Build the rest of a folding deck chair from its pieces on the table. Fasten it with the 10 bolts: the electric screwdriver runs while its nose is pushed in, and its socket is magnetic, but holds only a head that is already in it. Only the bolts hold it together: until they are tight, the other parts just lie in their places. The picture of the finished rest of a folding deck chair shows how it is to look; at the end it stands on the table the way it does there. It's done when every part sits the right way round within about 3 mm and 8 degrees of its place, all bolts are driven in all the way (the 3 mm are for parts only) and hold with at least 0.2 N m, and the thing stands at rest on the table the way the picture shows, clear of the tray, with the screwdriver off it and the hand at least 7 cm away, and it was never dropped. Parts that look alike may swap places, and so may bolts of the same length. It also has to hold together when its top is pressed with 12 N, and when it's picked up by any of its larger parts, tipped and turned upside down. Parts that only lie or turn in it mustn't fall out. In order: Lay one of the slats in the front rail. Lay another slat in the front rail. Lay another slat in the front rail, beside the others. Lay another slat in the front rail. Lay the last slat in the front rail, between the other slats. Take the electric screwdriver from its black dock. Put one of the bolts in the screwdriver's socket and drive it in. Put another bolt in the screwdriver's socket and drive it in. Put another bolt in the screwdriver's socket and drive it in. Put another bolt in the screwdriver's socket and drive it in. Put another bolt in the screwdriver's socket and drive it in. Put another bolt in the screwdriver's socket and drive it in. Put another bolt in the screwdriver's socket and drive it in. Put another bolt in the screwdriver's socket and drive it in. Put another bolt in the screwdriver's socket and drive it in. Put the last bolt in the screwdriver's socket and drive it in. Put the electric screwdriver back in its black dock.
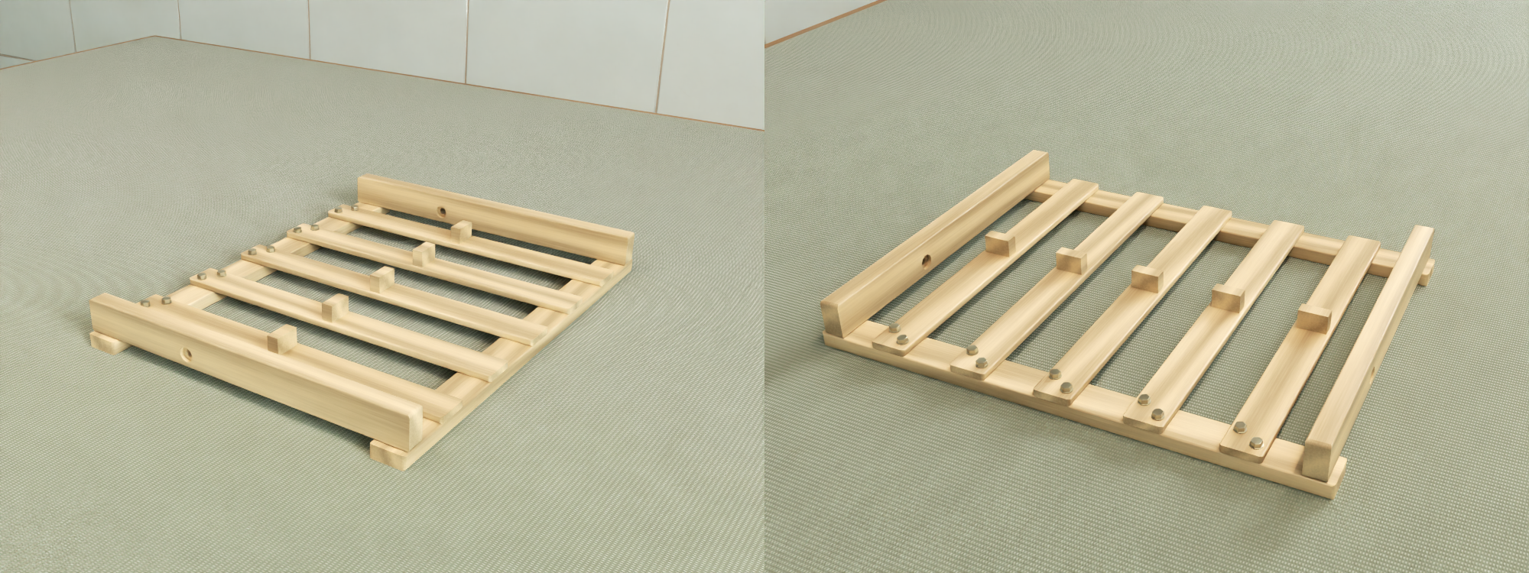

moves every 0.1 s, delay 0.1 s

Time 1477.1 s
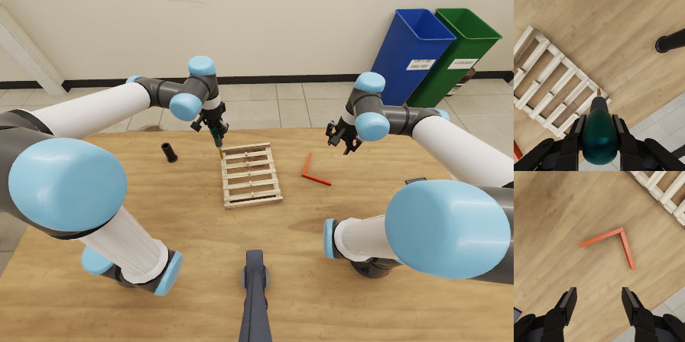C558 R578670385500600500427500568063 L458667400500600500421500561037

hold
hold
L500504499
hold
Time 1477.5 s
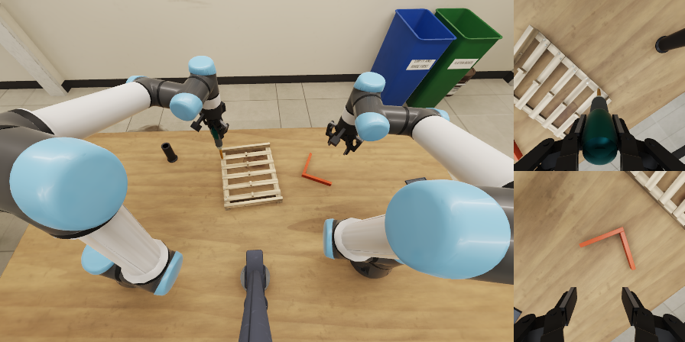C558 R578670385500600500427500568063 L458667400500600500421500561037

L500505499
hold
hold
hold
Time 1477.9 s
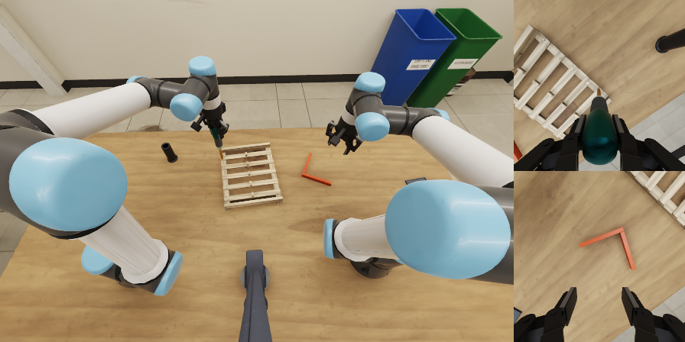C558 R578670385500600500427500568063 L458667400500600500421499561037

hold
L500504500
hold
hold
